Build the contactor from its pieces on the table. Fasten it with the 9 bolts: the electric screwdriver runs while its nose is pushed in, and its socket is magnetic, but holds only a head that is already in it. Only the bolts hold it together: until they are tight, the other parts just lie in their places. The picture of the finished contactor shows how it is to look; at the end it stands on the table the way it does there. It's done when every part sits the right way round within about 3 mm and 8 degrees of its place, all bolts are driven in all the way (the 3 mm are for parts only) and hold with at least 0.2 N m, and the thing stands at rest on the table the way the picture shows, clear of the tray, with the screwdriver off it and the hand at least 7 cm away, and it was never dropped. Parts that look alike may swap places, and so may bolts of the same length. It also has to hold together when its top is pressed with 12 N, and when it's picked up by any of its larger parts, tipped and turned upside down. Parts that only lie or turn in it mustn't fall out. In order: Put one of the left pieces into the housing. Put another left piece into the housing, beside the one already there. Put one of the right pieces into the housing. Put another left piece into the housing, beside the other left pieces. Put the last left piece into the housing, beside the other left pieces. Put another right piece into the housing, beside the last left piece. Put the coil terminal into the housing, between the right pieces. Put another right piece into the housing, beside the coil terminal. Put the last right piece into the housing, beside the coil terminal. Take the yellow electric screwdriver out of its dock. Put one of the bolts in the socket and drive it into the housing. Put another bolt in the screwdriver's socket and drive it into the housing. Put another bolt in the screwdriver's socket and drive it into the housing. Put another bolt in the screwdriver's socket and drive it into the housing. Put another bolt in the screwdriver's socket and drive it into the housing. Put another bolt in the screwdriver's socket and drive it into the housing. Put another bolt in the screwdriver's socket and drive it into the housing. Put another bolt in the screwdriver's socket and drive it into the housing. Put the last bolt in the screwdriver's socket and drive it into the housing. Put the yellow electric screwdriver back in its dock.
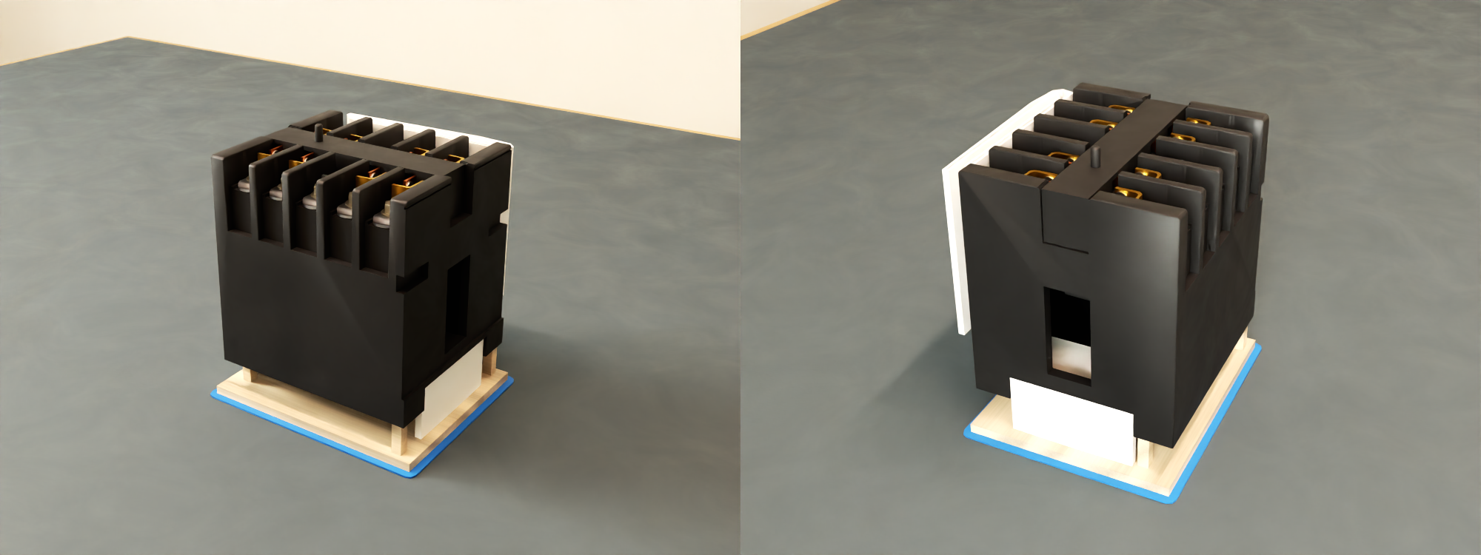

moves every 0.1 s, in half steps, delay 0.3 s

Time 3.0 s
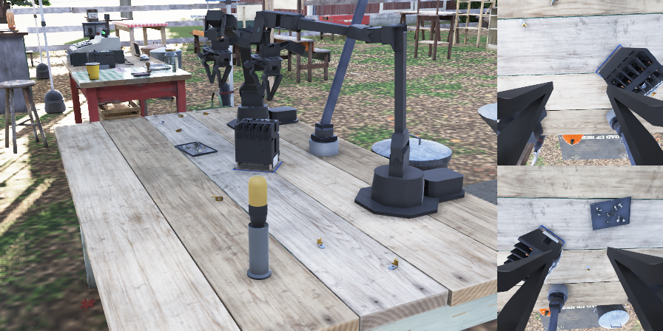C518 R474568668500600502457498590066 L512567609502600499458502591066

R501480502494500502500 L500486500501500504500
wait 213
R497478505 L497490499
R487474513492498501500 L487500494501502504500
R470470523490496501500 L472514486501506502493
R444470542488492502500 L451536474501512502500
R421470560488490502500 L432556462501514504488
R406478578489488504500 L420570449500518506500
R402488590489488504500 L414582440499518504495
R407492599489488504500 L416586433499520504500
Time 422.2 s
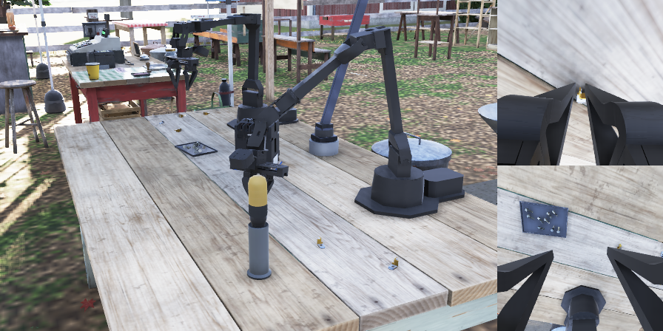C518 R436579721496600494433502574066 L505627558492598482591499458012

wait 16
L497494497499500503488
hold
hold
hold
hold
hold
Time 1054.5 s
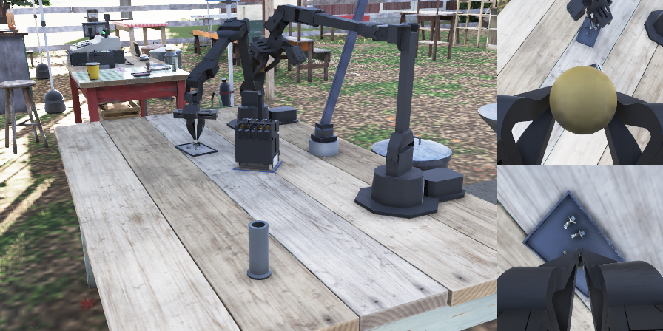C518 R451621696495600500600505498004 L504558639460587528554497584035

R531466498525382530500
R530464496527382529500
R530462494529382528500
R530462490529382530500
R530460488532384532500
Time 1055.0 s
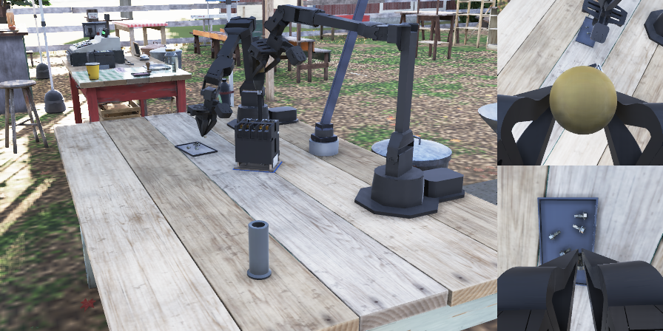C518 R458618697476597505568513572004 L504558639460587528554497584035

R531460485534384533500
R532458483537384534500
R532456481537386534500
R533454480539388535500
R534452476541390539500
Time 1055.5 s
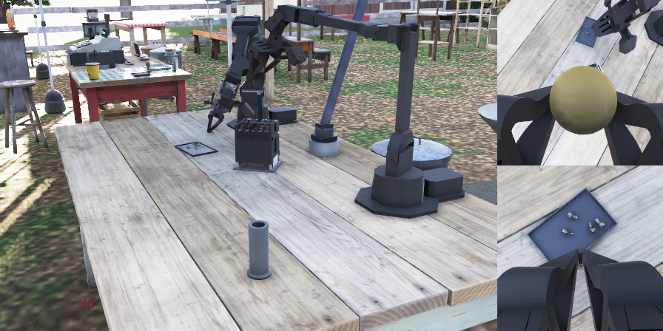C518 R464614696455590501493496600004 L504558639460587528554497584035

R540450474542390543500
R544448473543392545500
R548446473543394547500 L501468515506502506500
R551446475543396551500 L503464528504506507500
R554446473543398553500 L512454559507514508500
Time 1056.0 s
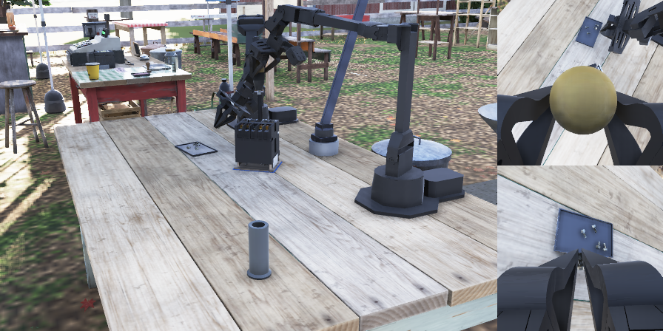C518 R471608692440579486432459561004 L504558639460587528554497584035

R559448474544400557500 L522440592508522510500
R563452473546402561500 L534430619508528510500
R566456476544404563500 L545424635510530509500
R571458478546406567500 L555426633510532509500
R575458479545408569500 L562430627510530511500
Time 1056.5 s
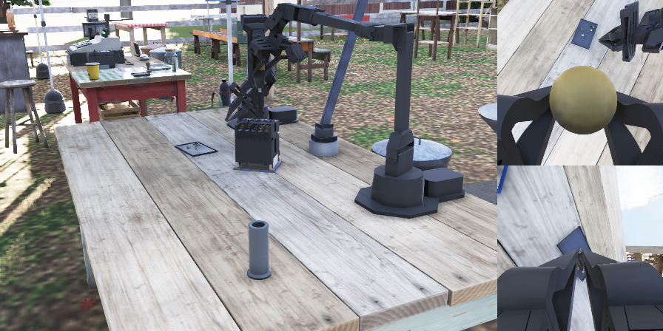C518 R481602688433565464435425488004 L506555647461587531559497581035

R580458481541410573500 L557438607510526509500
R583458483540412575500 L549444583510522509500
R589458487538412580500 L534452552509514508500
R594458490534414583500
R599460492531416585500
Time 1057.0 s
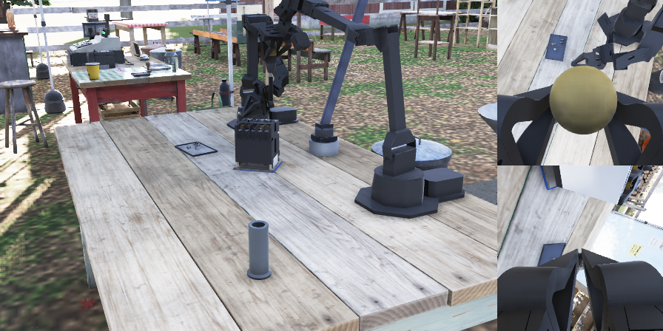C518 R495597684436550441498423436004 L516548671466585540573497568035

R602462495527418588500
R595470495522426583500
R583478491519436574500
R557480476510452556500
R526482459505470534500
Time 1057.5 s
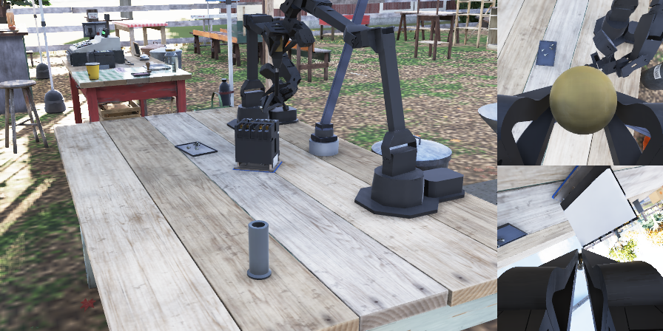C518 R513593682452536420572464441004 L519546676467585542576497565035

R504482454
R491478454
R492478465
R498482475
hold
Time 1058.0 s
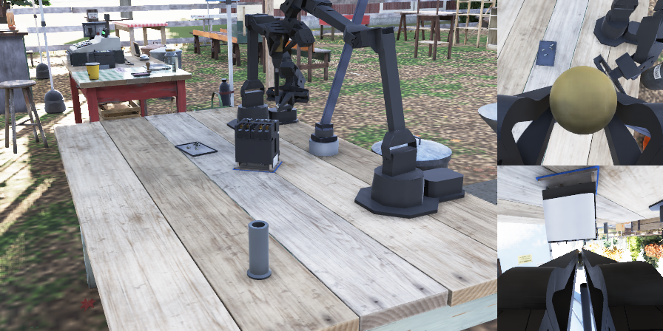C518 R521592678465530411592493461004 L519546676467585542576497565035

hold
hold
hold
R501482491494500500500
hold
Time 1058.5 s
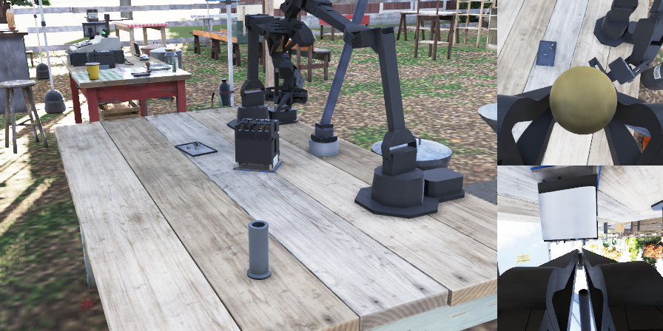C518 R521591675465530411592493461004 L519546676467585542576497565035

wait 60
L503476501506502504500
L503490501503504503500
L503504503501506502500
L503514503499506503500
L503516501497506503500
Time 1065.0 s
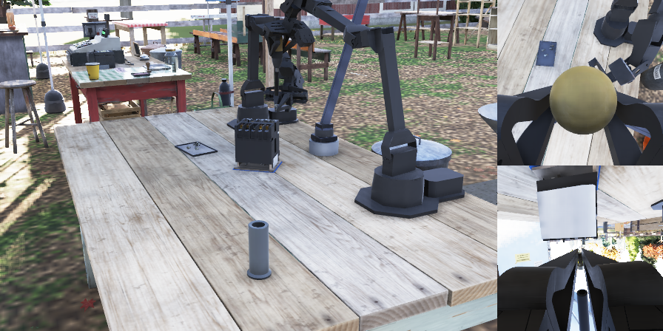C518 R521591675465529411592494462004 L519546676467585542576498565035

L501512502499506503500
L501506502499506504500
L501500504501504504500
L499496504
L499492503503502501500
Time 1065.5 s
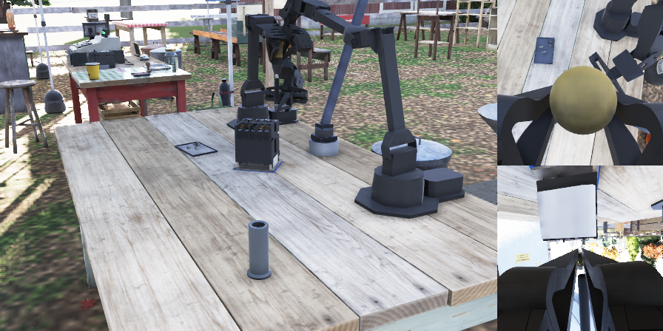C518 R521591675465529411592494462004 L519552676469587539578500562035

L499490503
L501490502
hold
hold
hold
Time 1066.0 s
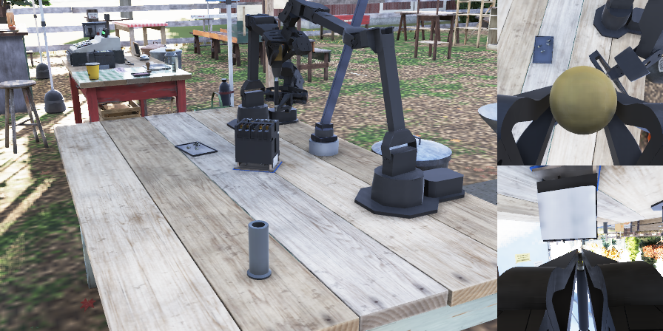C518 R521591675465530411592494462004 L518554677470587539579500561035

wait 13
R503482495496498501500
R503484495497498505500 L503484501
L503486501
R501480496 L503488501
R501476496494500502500 L504490499
R500470494492500503500 L504496499502500499500
R500464494490500501500 L506502498
R499460492 L505508496499500498500
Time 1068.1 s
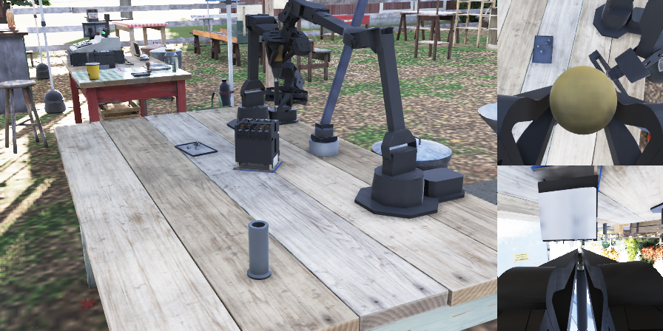C518 R521592675465530411593496462004 L519554677470587539579500561035

R502464493 L506504498
R502468493 L506496498502500499500
R502472493492498501500 L504490501
R501478496494500500500 L504486499503500501500
hold
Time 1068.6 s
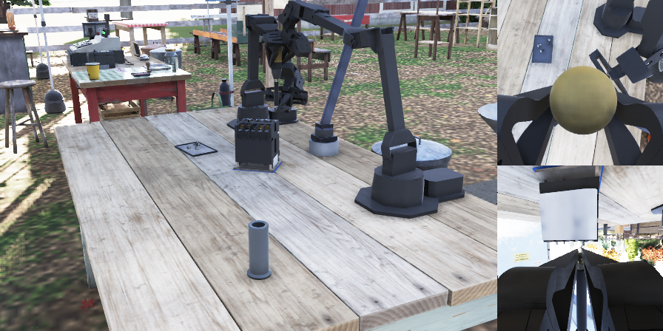C518 R521592675465530411593497462004 L518555677470587539579500561035

L502486499
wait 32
R501478496494500500514
R501478496494500500511
hold
hold
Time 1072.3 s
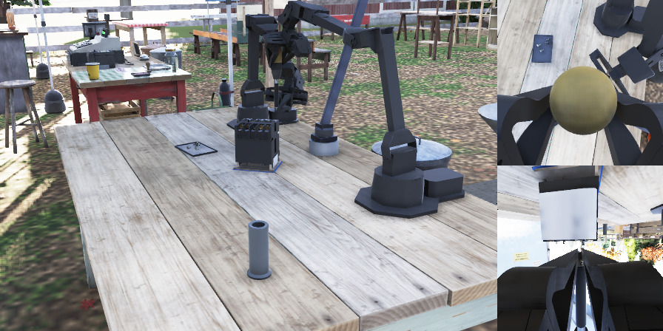C518 R521592675465530411593497462010 L518556677470588538579500561035

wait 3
R503480501
R505480509495500497500 L501480502
R510478522494502496500 L501472502506500504500
R510476537494506489500 L499462503508500506500
R493472534489518472500 L500440494511498509500
R466474524483534451500 L498420482514496510500
R434486510477554432500 L490420459516490509500
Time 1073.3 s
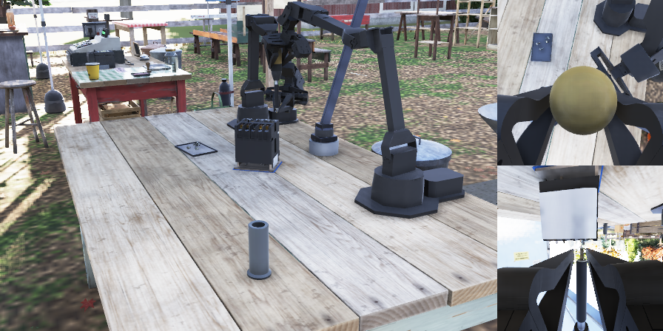C518 R521592676464529411592497462015 L518557677471588538579500561035

R412498502473568419503 L484426434515486508500
R399500496466578412500 L474436403515478508500
R399500494459584410500 L469454384513474508500
R403500495456586414500 L472468372511470509500
R409504499453588417503 L481474367511470509500
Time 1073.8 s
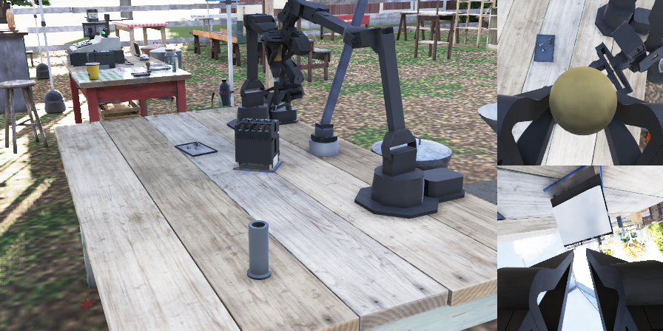C518 R513592681452537420570461440015 L517552672469587539577499564035

R413508504450588420503 L488482371511470509500
R416508507449590422494 L491488379511472509500
R420508508446590427500 L493490399510478509500
R423506509445592430500 L497488421509484508500
R428508512444594434500 L500482449507490508500
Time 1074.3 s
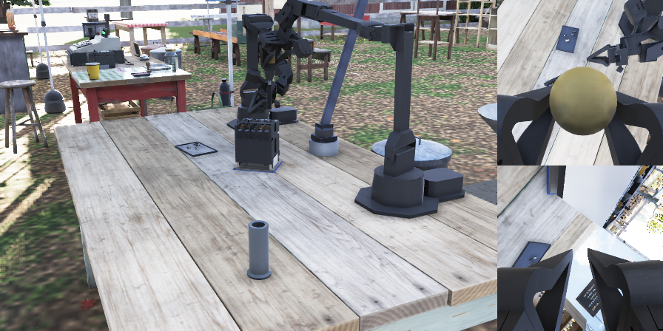C518 R494596682436550442495421439014 L512553649461585534563498577035

R430512513443598437500
R435518514444600441500 L504472488507498508500
R437522515445602443503
R442524515444604447500
R446526514445606451495
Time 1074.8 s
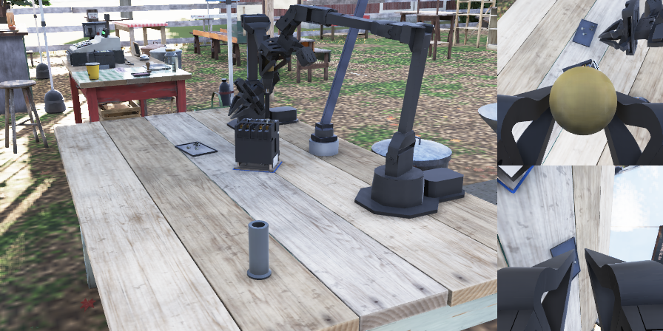C518 R479600685432564464433426493012 L511556637457585531556498583035

R450524515445608455500
R452522514446608459500
R453520512447610461500
R454520509450612464500
R456518506451614466500
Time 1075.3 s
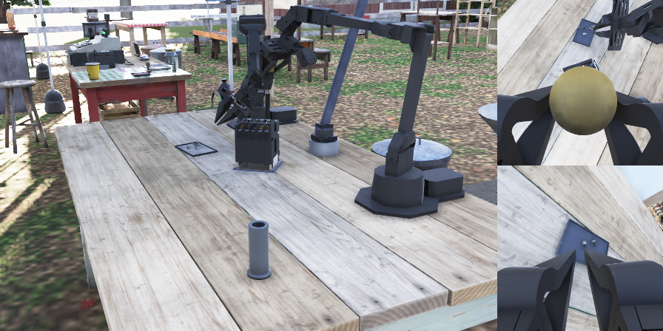C518 R469607690440578486435462566010 L511557637457585531556498583035

R458516506451614468500
R461512503454616469500
R462508500455616473500
R461508498458616474500
R461506498460618475500
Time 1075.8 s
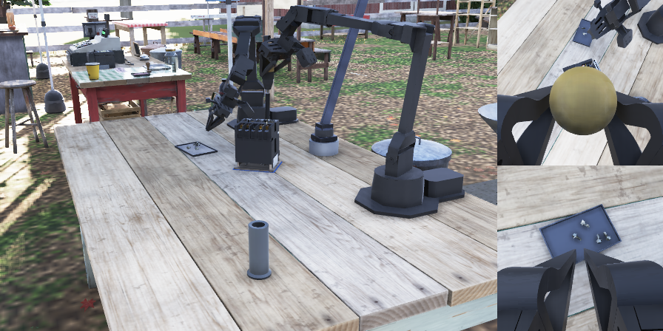C518 R461613694455589500500500600010 L511557637457585531556498583035

R459506497462618475500
R458504493464620474500
R455504492466620475500
R455504492469622477500
R455506492473618477500
